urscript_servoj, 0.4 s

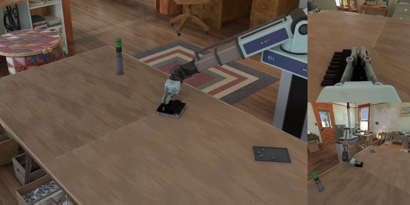R joints 49 63 99 99 84 -73 63, 630 -337 61, 86 46 -23, 48 -88 4, 8. Torso joints 685. Base. Camera 1782 924 1040, -56 -66 -50, -76 65 -1
servoj([0.8531, 1.0953, 0.099, 0.099, 1.4686, -1.2664, 1.0952])
rq_move(233)
set_torso([0.685])
set_base([0.000, 0.000, 0.0000])

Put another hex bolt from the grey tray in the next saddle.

servoj([0.8569, 1.0778, 0.104, 0.104, 1.4866, -1.2653, 1.0827])
rq_move(237)
